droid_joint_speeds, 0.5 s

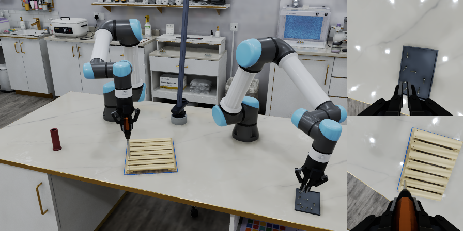R joints 23 16 92 109 89 -15, 551 -62 216, 1 2 -100, -62 78 1, 31. L joints -46 27 95 113 85 -40, 579 739 81, -5 -17 -98, -12 98 -16, 8. Camera 1807 642 905, -85 -32 -41, -34 94 -2

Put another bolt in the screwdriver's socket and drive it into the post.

[0.00, 0.01, 0.01, 0.02, 0.00, 0.00, 0.75, -0.02, 0.09, 0.04, 0.39, 0.12, -0.12, 0.89]
